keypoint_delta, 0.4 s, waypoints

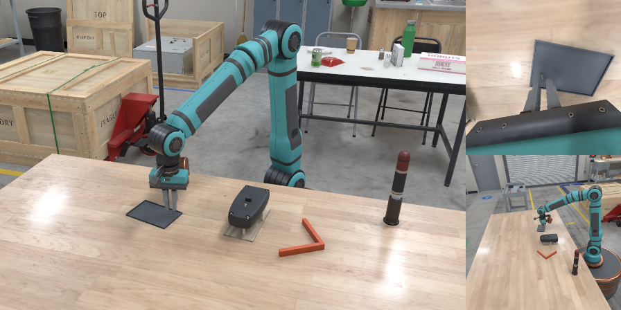R -183 755 1163, 1 100 0, -100 1 10, 12. Camera 787, 1 44 90, 100 -1 0

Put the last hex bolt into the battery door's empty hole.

R500519500498500500498499498
